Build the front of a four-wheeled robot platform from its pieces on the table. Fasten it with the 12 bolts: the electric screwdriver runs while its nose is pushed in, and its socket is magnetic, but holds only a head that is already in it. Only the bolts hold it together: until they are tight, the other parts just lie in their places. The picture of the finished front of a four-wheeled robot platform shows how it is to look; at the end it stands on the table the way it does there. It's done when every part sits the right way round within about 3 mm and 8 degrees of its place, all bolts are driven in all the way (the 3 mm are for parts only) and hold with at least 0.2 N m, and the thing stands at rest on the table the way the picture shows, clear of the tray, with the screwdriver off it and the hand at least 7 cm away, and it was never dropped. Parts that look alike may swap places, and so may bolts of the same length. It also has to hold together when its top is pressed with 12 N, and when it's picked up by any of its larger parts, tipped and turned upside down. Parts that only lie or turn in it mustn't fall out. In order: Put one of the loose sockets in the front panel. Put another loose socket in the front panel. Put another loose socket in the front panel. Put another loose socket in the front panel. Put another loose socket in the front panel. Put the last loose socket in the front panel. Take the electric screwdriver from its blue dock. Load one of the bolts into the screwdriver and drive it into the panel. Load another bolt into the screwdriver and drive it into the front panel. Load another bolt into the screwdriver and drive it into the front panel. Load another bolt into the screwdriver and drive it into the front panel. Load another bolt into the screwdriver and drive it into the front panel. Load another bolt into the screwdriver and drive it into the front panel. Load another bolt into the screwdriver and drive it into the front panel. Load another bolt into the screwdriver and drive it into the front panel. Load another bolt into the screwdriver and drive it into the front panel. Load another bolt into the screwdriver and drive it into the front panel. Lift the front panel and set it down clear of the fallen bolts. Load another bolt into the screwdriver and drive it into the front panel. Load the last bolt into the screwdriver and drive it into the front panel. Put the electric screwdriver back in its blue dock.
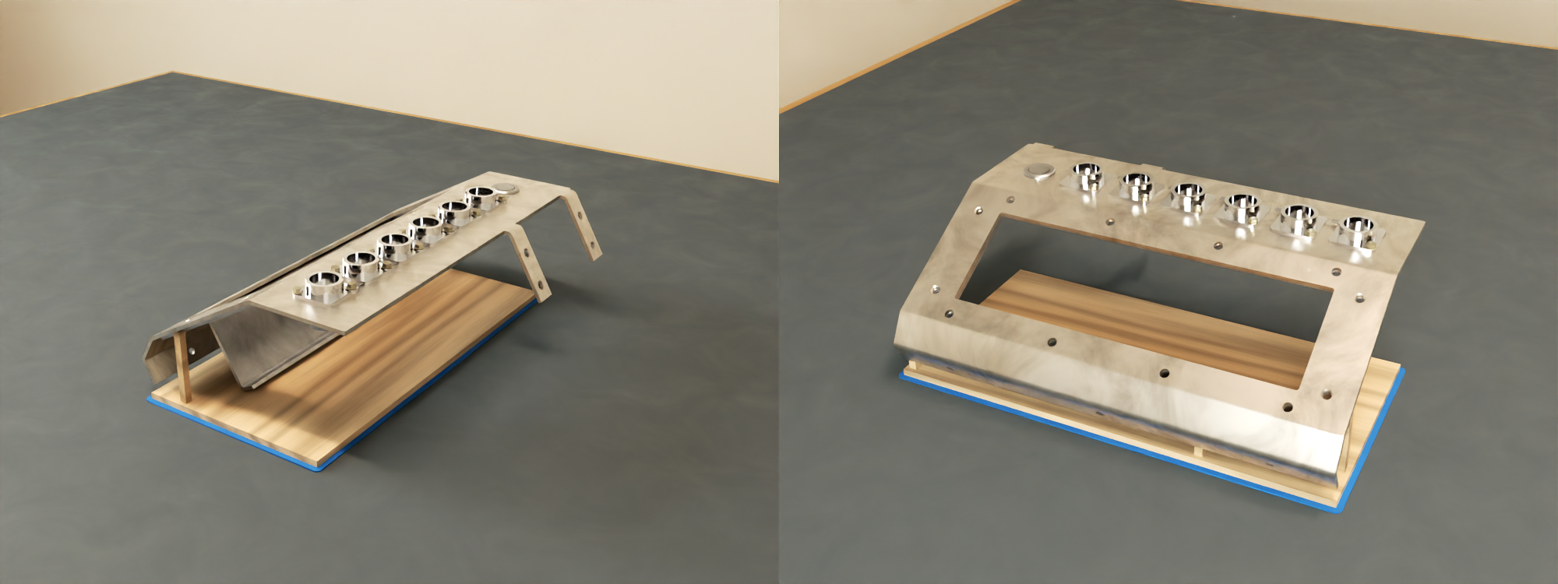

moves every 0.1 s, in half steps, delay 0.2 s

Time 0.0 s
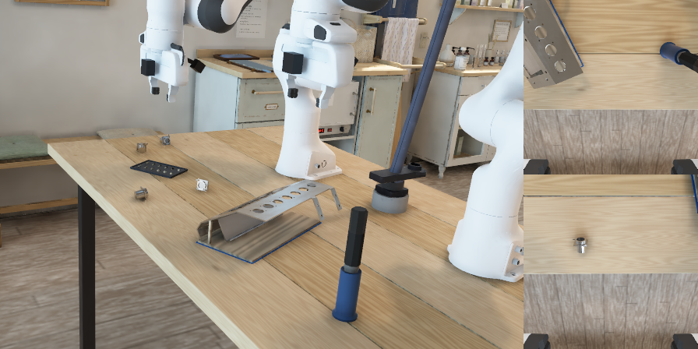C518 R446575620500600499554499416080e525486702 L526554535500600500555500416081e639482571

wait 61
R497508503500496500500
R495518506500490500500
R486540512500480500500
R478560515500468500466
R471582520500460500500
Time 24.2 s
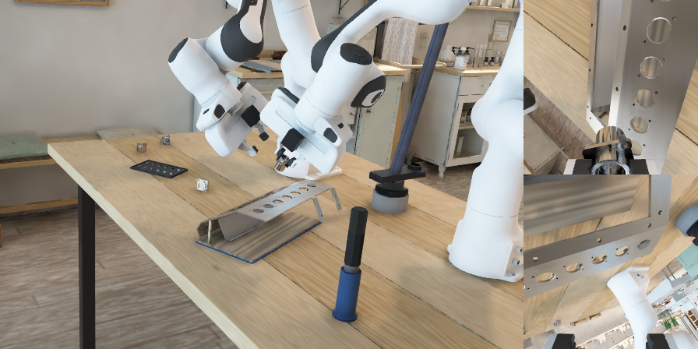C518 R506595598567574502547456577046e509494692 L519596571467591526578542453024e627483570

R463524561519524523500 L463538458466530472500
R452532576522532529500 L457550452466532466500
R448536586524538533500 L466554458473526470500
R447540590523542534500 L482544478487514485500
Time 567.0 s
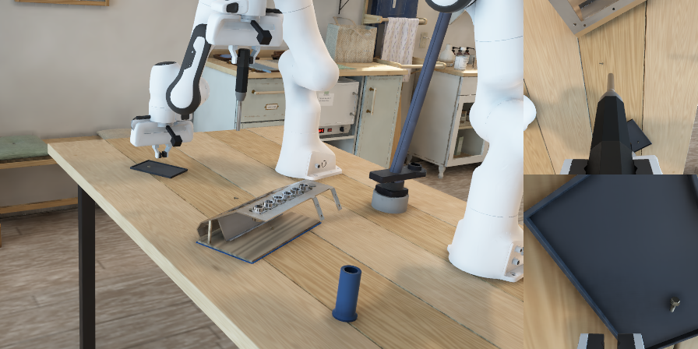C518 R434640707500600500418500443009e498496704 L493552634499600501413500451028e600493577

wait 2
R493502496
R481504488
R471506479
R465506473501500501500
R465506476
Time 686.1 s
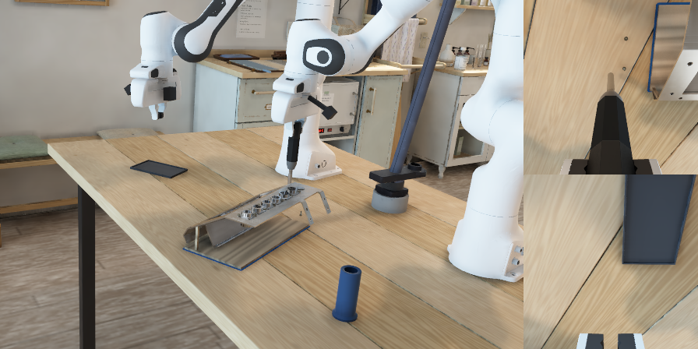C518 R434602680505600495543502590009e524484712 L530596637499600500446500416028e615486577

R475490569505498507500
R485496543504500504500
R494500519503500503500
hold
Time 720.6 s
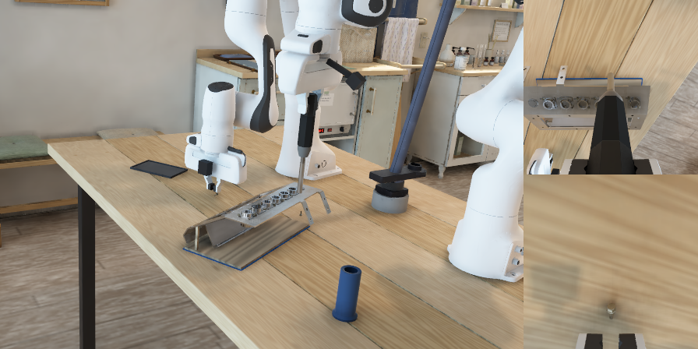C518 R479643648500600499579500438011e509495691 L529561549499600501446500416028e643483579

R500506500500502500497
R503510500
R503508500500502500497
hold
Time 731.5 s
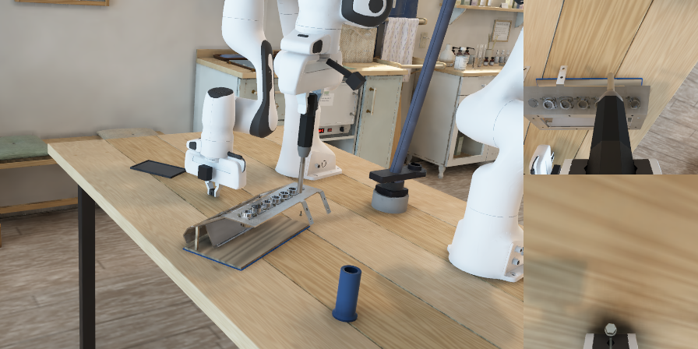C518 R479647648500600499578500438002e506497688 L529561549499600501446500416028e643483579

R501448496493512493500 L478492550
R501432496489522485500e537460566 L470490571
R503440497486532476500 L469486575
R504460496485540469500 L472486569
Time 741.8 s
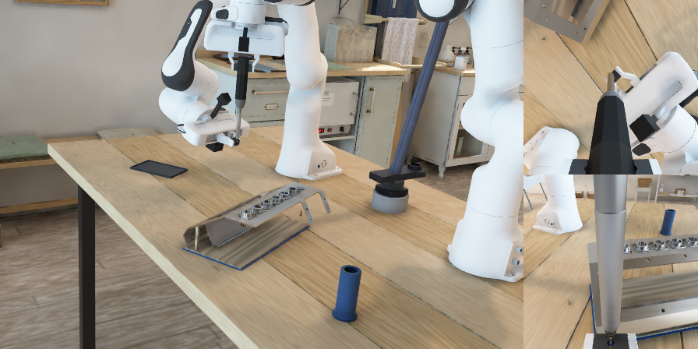C518 R493604634572521434432500426002e503492714 L493556634500600502400500501028e596495570

L500502500
L499500501
L499498501499494501500
L500498500499472501500
L500500500500450500500
L500500500500432500500
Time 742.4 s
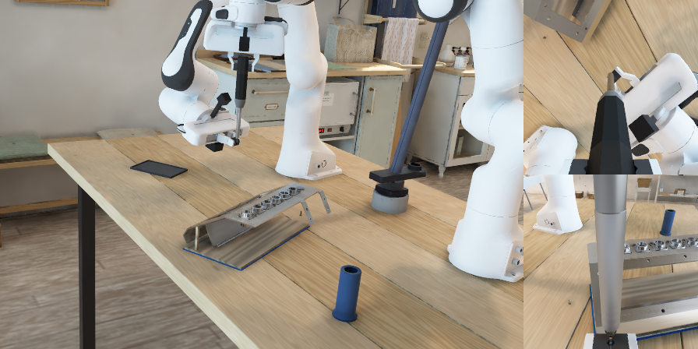C518 R493604634572521434432500426002e503492714 L493556634500600501400500496028e596495570

L500500500500424500500
L500500500500420500500
L500500500500422500500
L500500500500422500500
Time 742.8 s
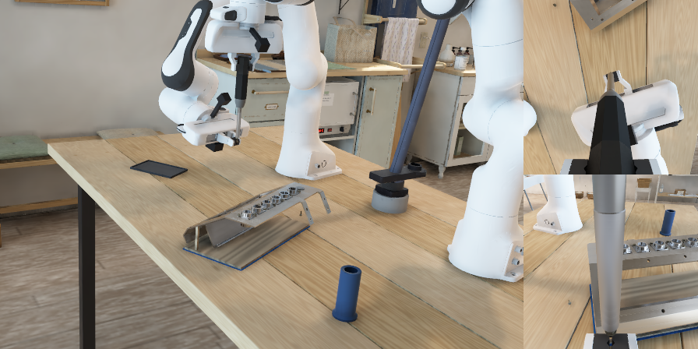C518 R493604634572521434432500426002e503492714 L493556634499600501415500447028e597495572

L500500500500434500500
L501500499499472499500
L501502499499508499500
L500502500499514499500
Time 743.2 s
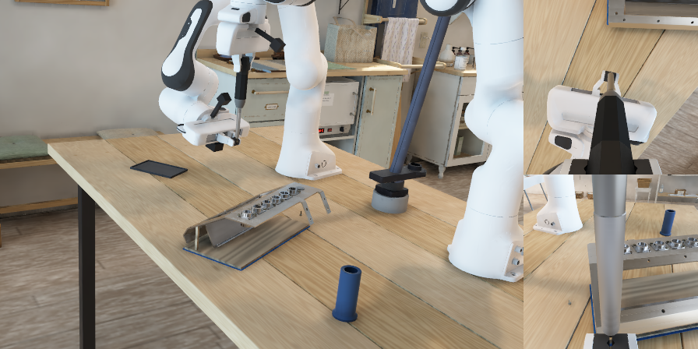C518 R493604634572521434432500426002e503492714 L493556634498600501452500412028e598494574

L500502500499506499500
hold
hold
hold
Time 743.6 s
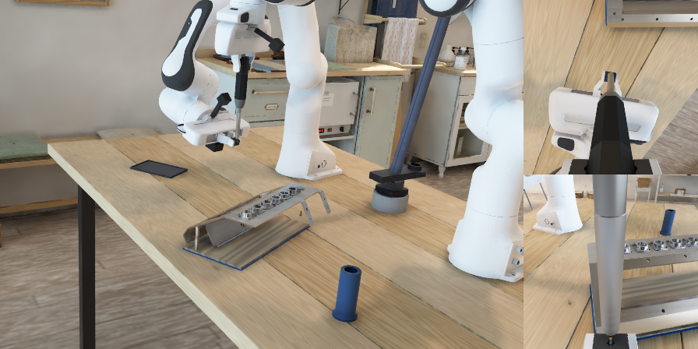C518 R493604634572521434432500426002e503492714 L493556634498600501446500416028e598494574

hold
L501500499
L501498496
L501498496499518499500
L500500497497542500500
L500502500497562500500
L500502500499574501500
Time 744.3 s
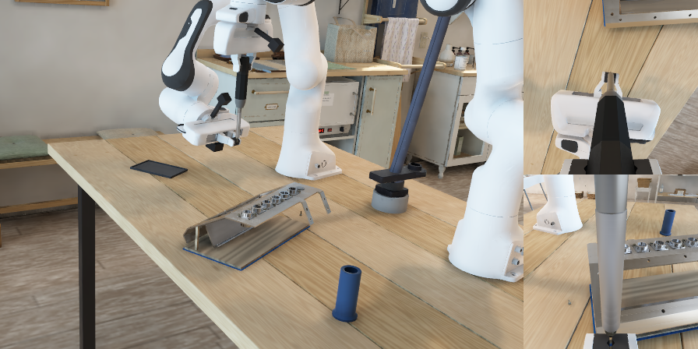C518 R493604634572521434432500426002e503492714 L493556633499600501438500421028e598494573

L500502500500578500500e491506486
L500500500497580500500
L500500500497578500500
L500502500500576500500
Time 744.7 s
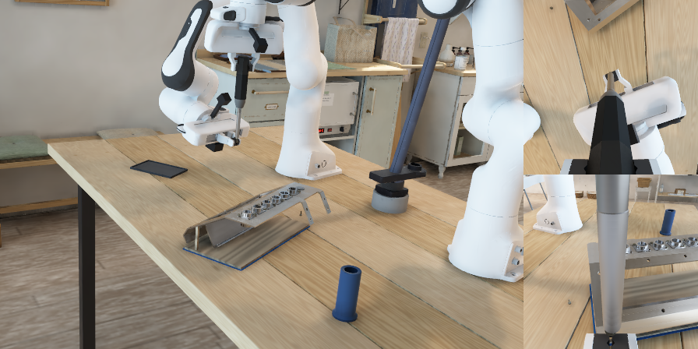C518 R493604634572521434432500426002e503492714 L493556634499600502406499466028e597494572

L500502500500544500500
L500504500500502500500
L500504500500484500500
hold
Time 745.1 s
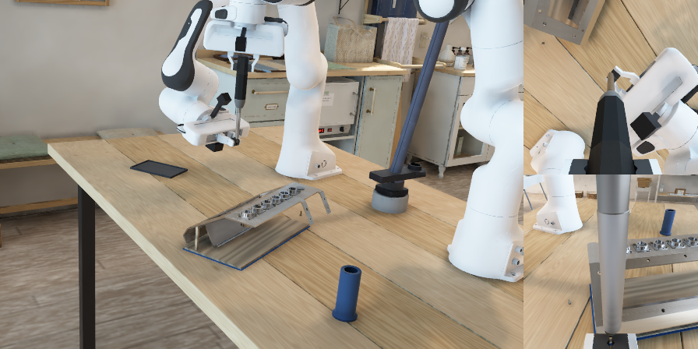C518 R493604634572521434432500426002e503492714 L493556634499600502400499507028e596495570

hold
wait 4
L501498499
L501496499
L501498499
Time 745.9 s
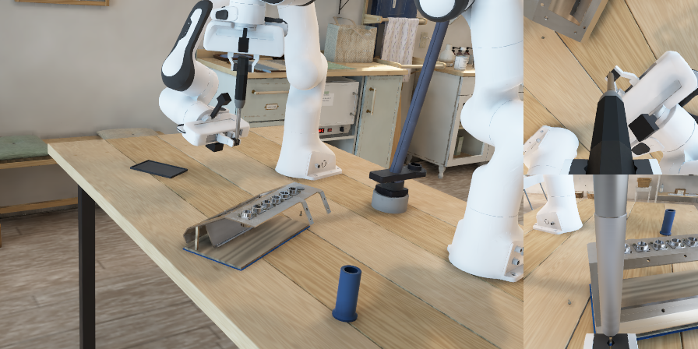C518 R493604634572521434432500426002e503492714 L493556634499600503400499501028e596495570

hold
L500500500
hold
hold
hold
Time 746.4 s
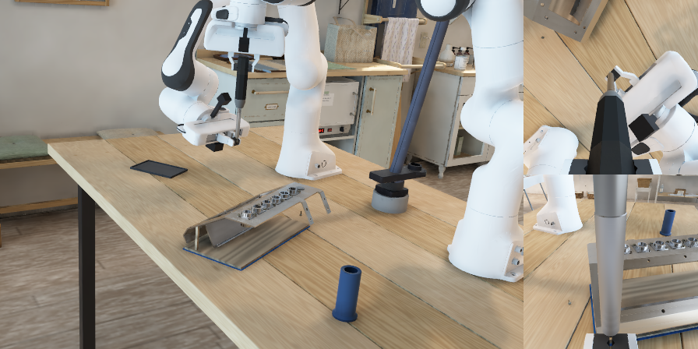C518 R493604634572521434432500426002e503492714 L493556634499600503400499501028e596495570

hold
hold
L501498499
hold
L501498499
L501500499
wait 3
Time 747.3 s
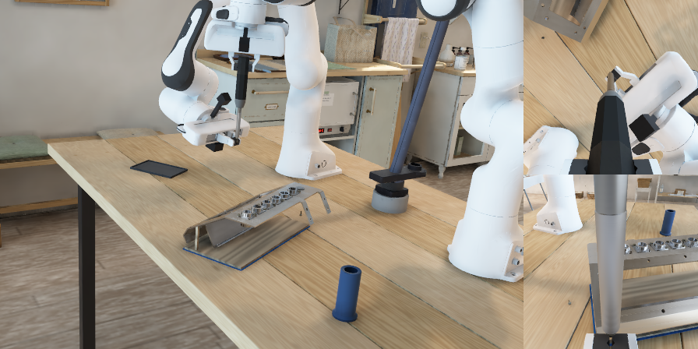C518 R493604634572521434432500426002e503492714 L493556634499600503400499501028e597495570

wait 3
L500500500499486499500
L500498500499462499500
L500498500499442499500
L501500501499428499500
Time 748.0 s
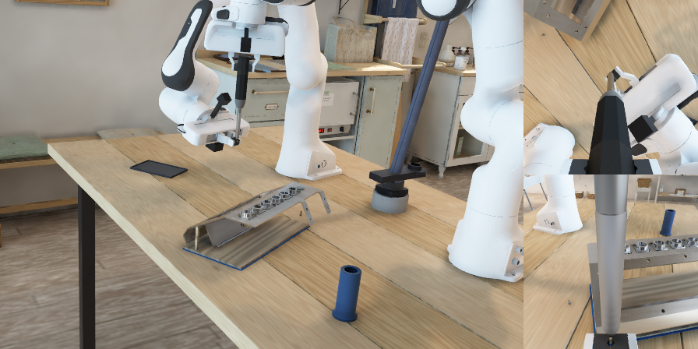C518 R493604634572521434432500426002e503492714 L493556634499600503400499493028e597495570

L500500500499422499500
L501500499501422499500
L501500499501422499500
L501500501499422499500
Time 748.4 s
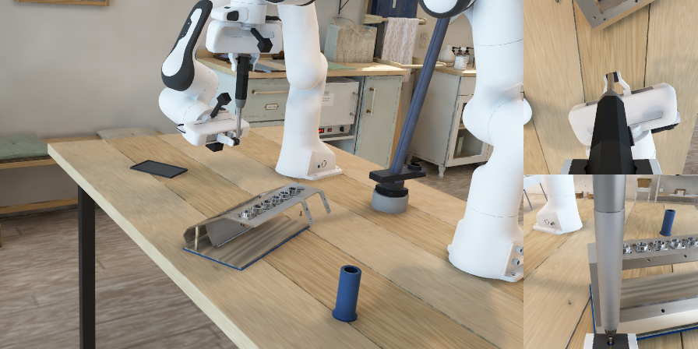C518 R493604634572521434432500426002e503492714 L493556633499600502423500436028e598494572

L501500501499448499500
L500502500500490500500
L500502500501514499500
hold
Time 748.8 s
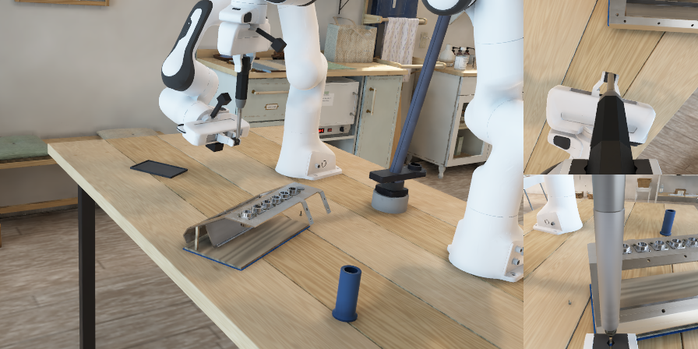C518 R493604634572521434433500426002e503492714 L494556633498600501452500412028e599493574

hold
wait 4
L500500500
L499498501
hold
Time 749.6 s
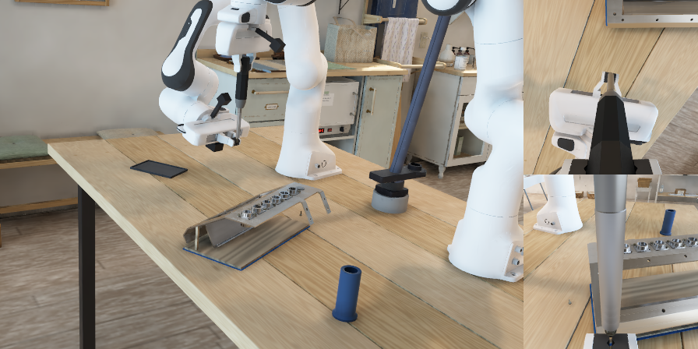C518 R493604634572521434433500426002e503492714 L494556634498600502447500416028e599493574

hold
L500500500500502500500
hold
hold
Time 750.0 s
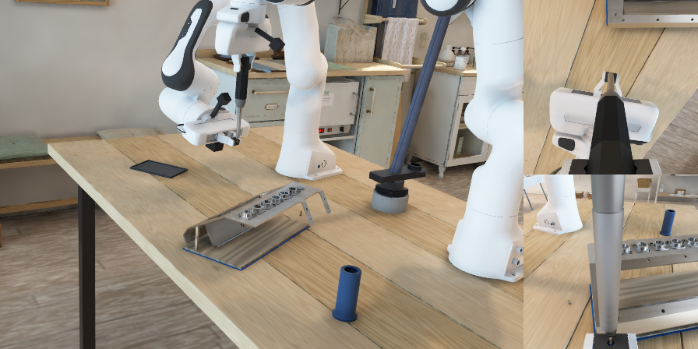C518 R493604634572521434432500426002e503492714 L493556634499600502446501416028e598494574

hold
hold
hold
hold
L500498500
hold
L499498499
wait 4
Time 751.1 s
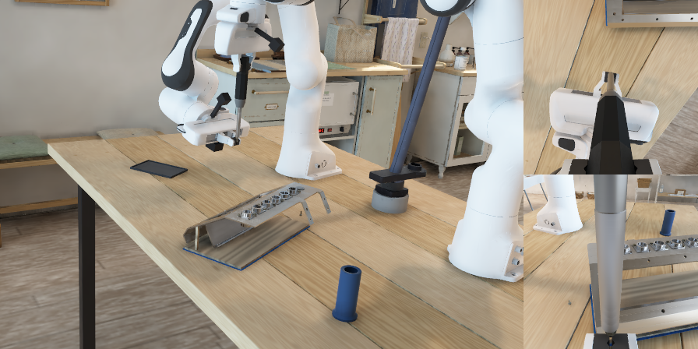C518 R493604634572521434432500426002e503492714 L493556634499600502446501416028e598494573

hold
hold
hold
hold
hold
hold
hold
L500500500
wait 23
L500498500
L500492500
L501484499
L501478499
L500476500
L500482500
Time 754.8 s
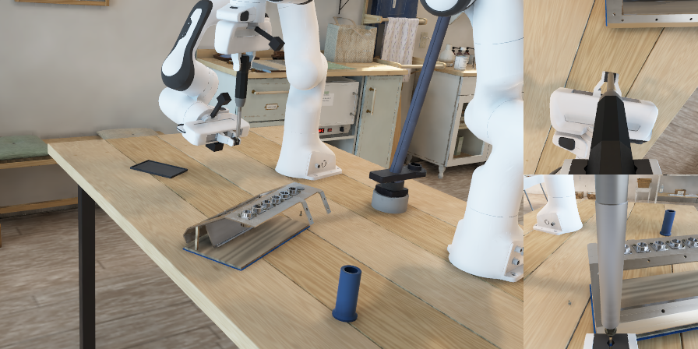C518 R493604634572521434432500426002e503492714 L493555633499600502446501416028e598494573

hold
hold
hold
hold
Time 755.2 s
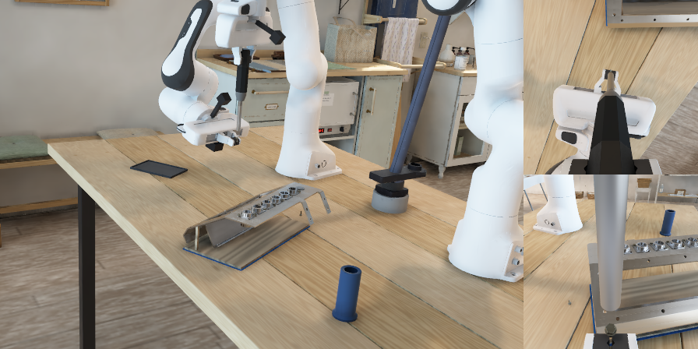C518 R493604634572521434432500426002e503492714 L493552633499600502446501416028e599493574

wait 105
R499500501 L500496500
R490498507 L500488497
R481496518500500503500 L505478491
R466494531499500507500 L523480464
R456496539497498519500 L540488436
R463512531493492543500 L550496416
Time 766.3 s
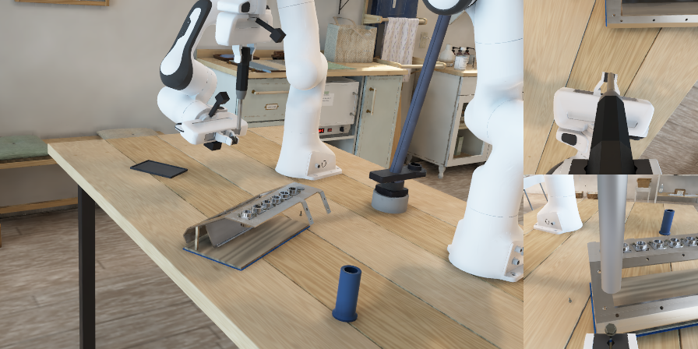C518 R491603636572522434432500426002e503492715 L494550633499600502446501416028e600493574

R479530516490486570500 L556496410
R492540509491480581500 L555496414
R493544507494476584500 L549496423
R493544507496470584500 L536494443
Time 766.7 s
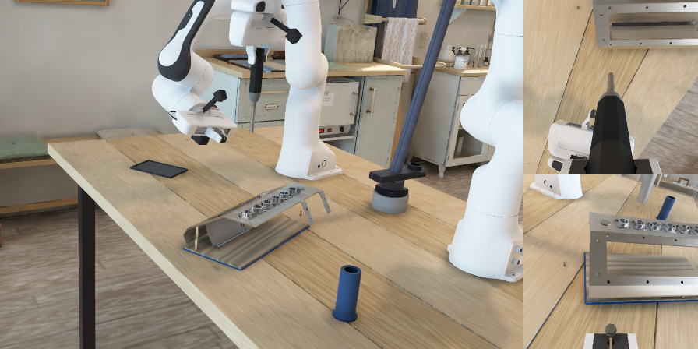C518 R484606642566538436440476424002e509489714 L504549617499600502446501416028e617486574

R495542506501466582500 L523494464
R493542507506460579500 L512496484
R493542507510456577500
R493540507514452573500
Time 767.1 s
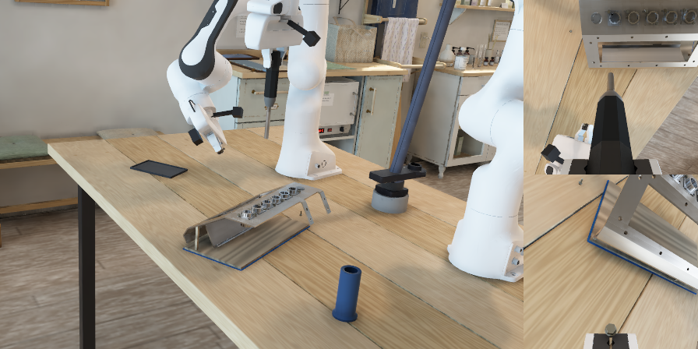C518 R482616644543573447488447416002e523485707 L512548604499600502446501416028e630483578

R495538509517450570500
R495536509521452560500
R496532507523456551500
R494530503520462543500
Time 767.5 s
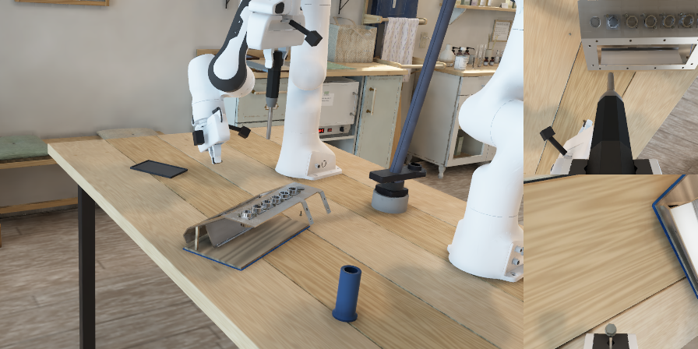C518 R480624646516593467543463417002e523486704 L512548604499600502446501416028e630483578

R497528500514470532500
R500530500511478521500
R501530501509482517500
R500532503509484514500
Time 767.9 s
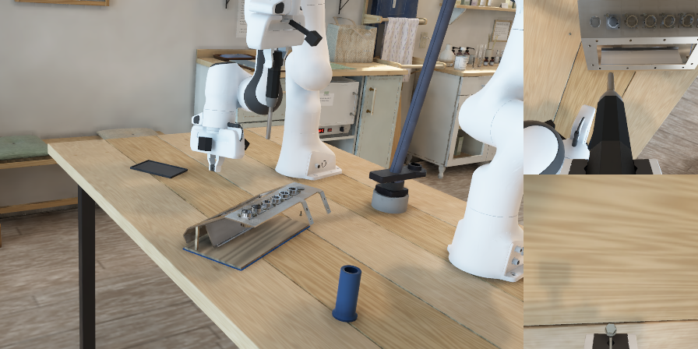C518 R479629647497598481567488427002e519488701 L512548604499600502446501416028e630483578

R500536500506488511500
R500542500505494507500
R503542500
R503534500
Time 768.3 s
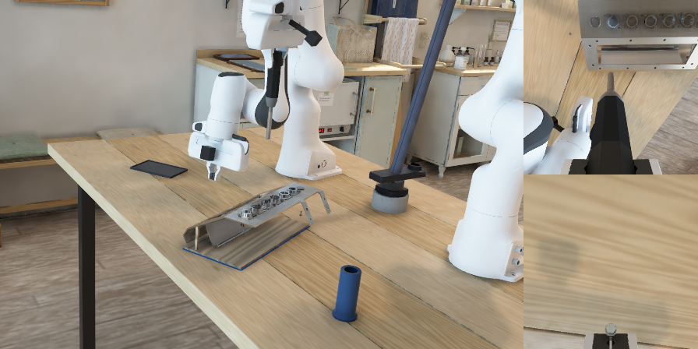C518 R479637648489598486576499435002e515493689 L512548604499600502446501416028e630483578

R501520499
R500508500
hold
hold
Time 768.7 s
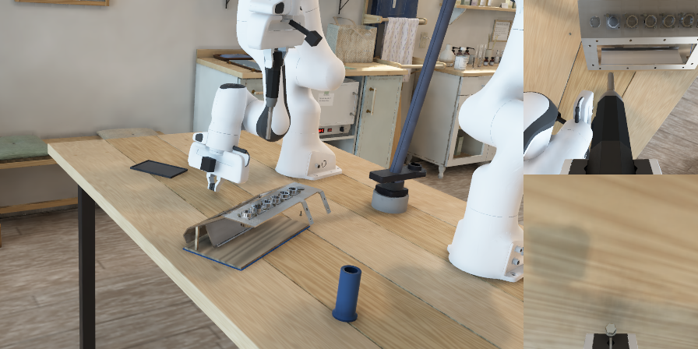C518 R479643647488598487576500435002e511496685 L512548604499600502446501416028e630483578

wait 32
R500502500
R499504501
R499508501499500501500
R499508499
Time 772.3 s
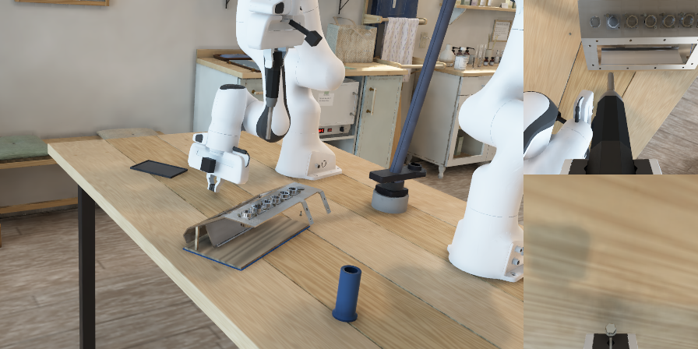C518 R479643648489598487576500435002e511497685 L512548604499600502446501416028e630483578

R499508499
hold
hold
R500502500
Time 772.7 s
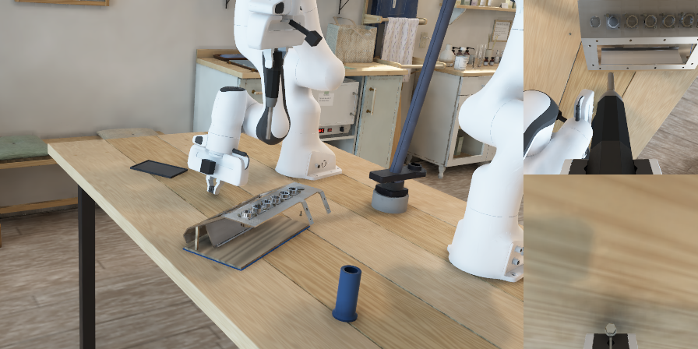C518 R479645648488598486576500435002e509498683 L512548604499600502446501416028e630483578

hold
R501502501
R500502500
R500502500
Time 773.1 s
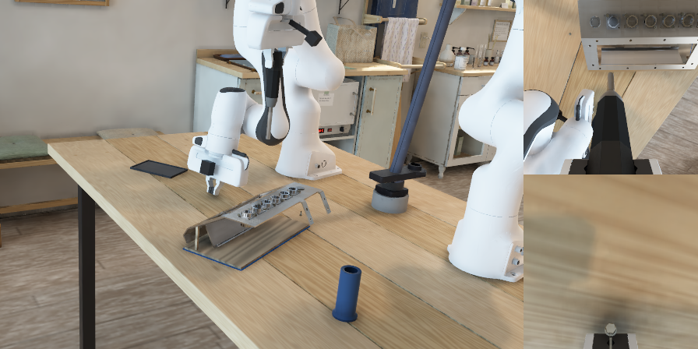C518 R479645648488598486576500435002e509498683 L512548604499600502446501416028e630483578

R500502500
hold
hold
R499500501
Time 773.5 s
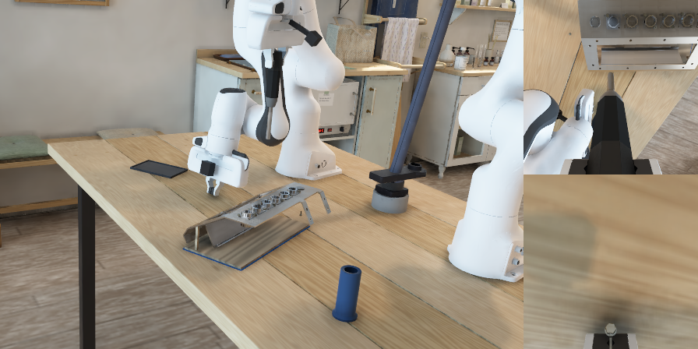C518 R479646648488598486576500435002e509499683 L512548604499600502446501416028e630483578

hold
hold
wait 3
R500500500499500499514
R500500500499500499508
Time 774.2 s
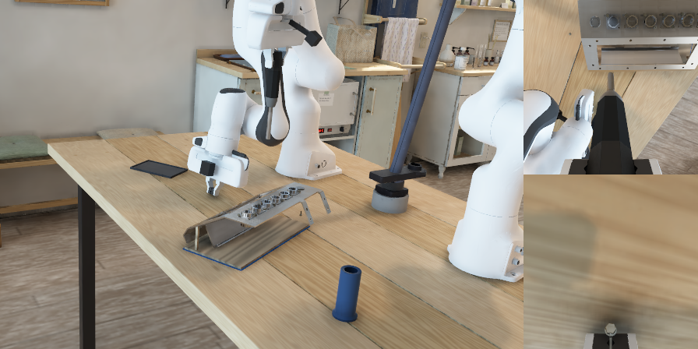C518 R478646648488598486576500435002e508499683 L512548604499600502446501416028e630483578

hold
hold
R500500500
hold
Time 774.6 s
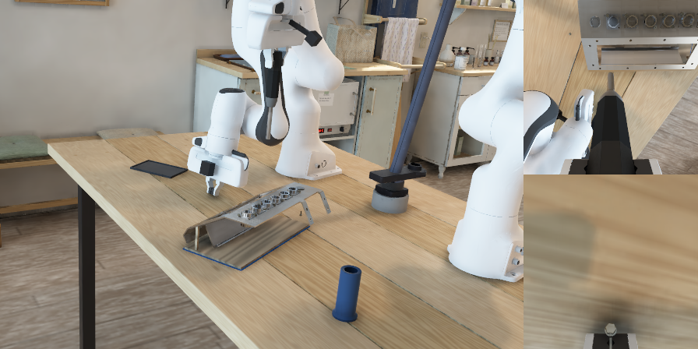C518 R479646648488598486576500435002e508499684 L512548604499600502446501416028e630483578

hold
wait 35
R500500500503500500500
R500500500506500497500
R500498500508502494500
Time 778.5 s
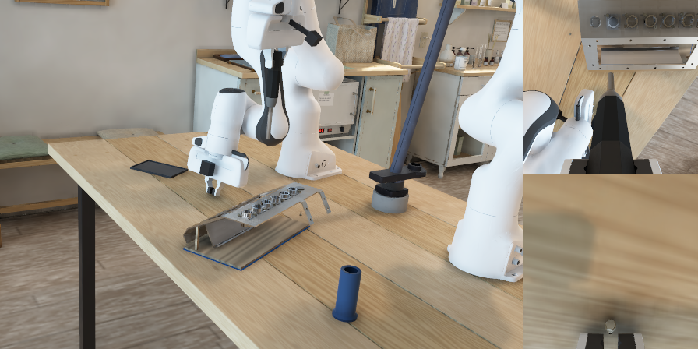C518 R479646648489598487576500435009e508499683 L512548604499600502446501416028e630483578

R501498501512502490500
R503498500515502487500
R500498500515502489500
R500496500512500492500
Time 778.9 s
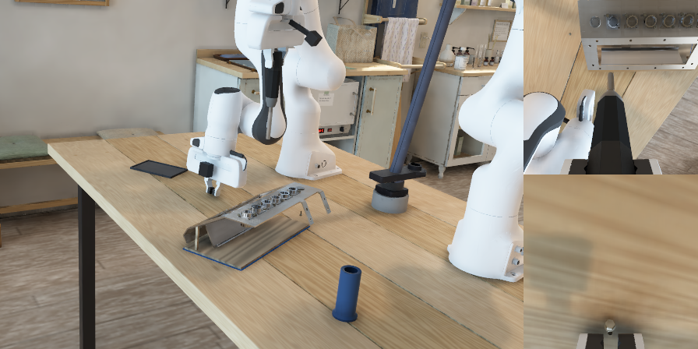C518 R479646648496600494576500434009e513497682 L512548604499600502446501416028e630483578

R501498501507500495500
hold
hold
hold
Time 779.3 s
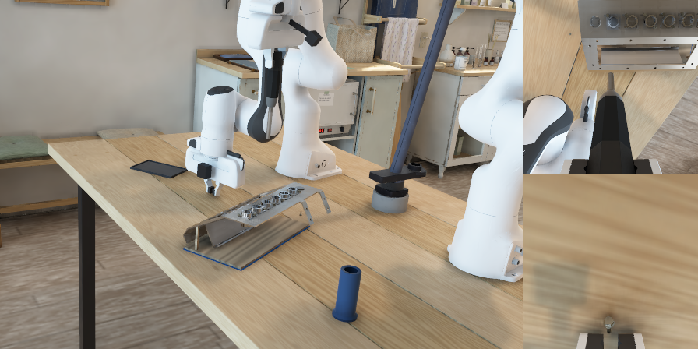C518 R479646648499600500575501434009e516496681 L512548604499600502446501416028e630483578

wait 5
R499500499
hold
hold
R501502501
R501502501500502500500
R500502500
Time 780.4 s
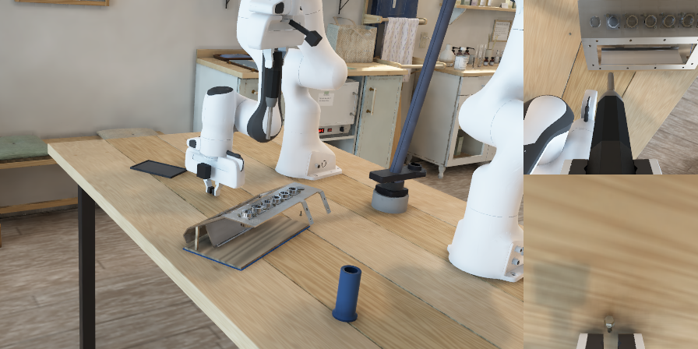C518 R479646648499600500575501434009e516496681 L512548604499600502446501416028e630483578

R497502500
hold
hold
R500502500499502499500
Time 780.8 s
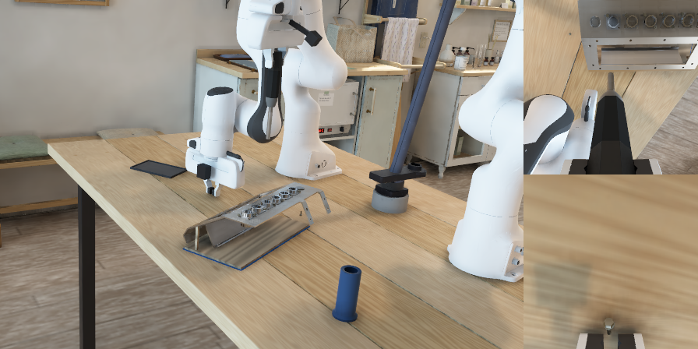C518 R479646648499600500575501434009e515497681 L512548604499600502446501416028e630483578

hold
hold
R500500497
R499500499
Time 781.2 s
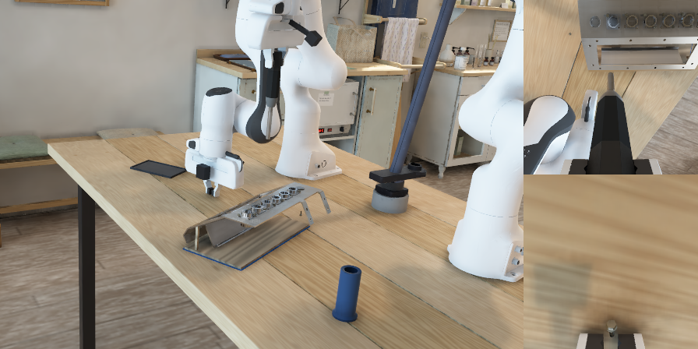C518 R479646648500600499574500433009e514497681 L512548604499600502446501416028e630483578

hold
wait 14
R500502500
hold
hold
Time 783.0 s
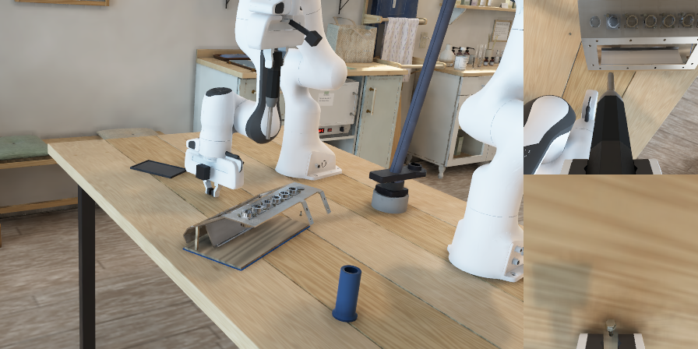C518 R478646648500600499574500433009e514497681 L512548604499600502446501416028e630483578

hold
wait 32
R500500500500500500491
hold
hold
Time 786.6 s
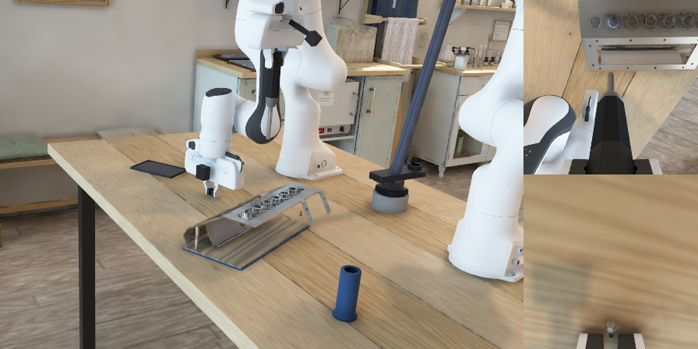C518 R478647648500600499574500433009e514497681 L512548604499600502446501416028e630483578

hold
hold
hold
hold
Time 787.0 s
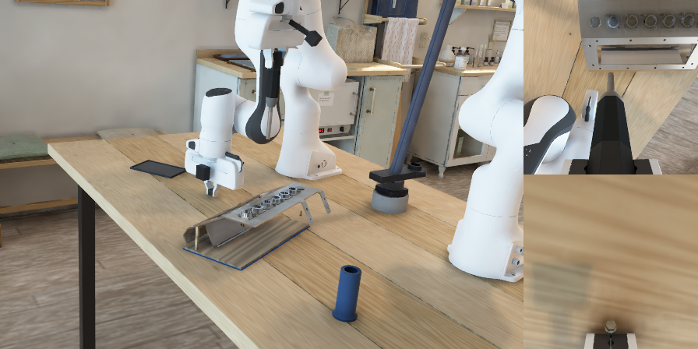C518 R478647648500600499574500433001e514497681 L512548604499600502446501416028e630483578

hold
hold
hold
hold
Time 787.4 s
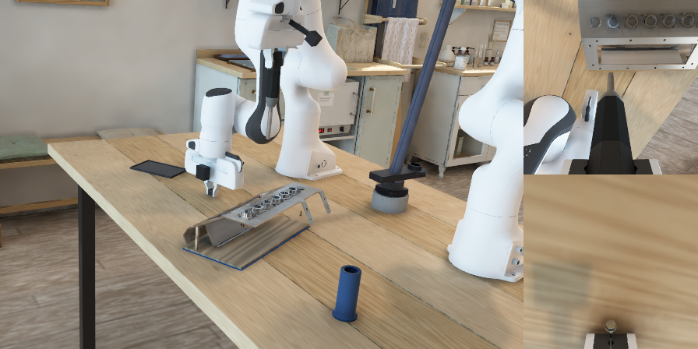C518 R478647648500600499574500433001e514497681 L512548604499600502446501416028e630483578

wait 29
R500500500500500500514
R500500500500500500507
hold
hold
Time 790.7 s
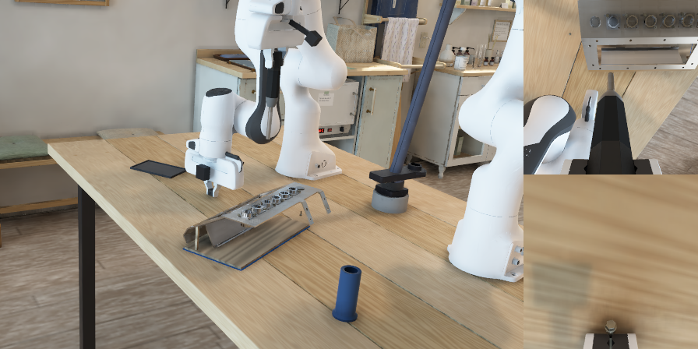C518 R478647648500600499574500433013e514497681 L512548604499600502446501416028e630483578

hold
hold
hold
hold
